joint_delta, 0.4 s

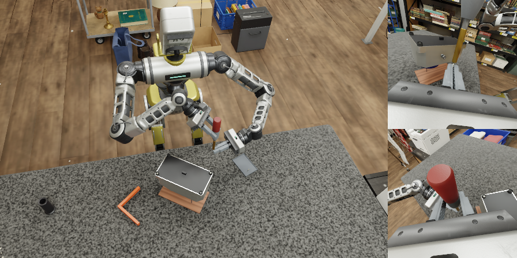R joints 76 14 -58 115 -125 81 37, 428 99 334, 48 63 -61, 80 -61 0, 32. L joints 22 54 -32 108 -51 47 -74, 428 111 189, 21 -97 -16, -98 -21 0, 2. Torso joints 378. Base. Camera 1125 -171 1316, -59 15 -79, 21 98 3

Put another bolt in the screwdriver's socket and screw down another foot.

R485523518477577448381468 L562461481420521627471499 B500500500
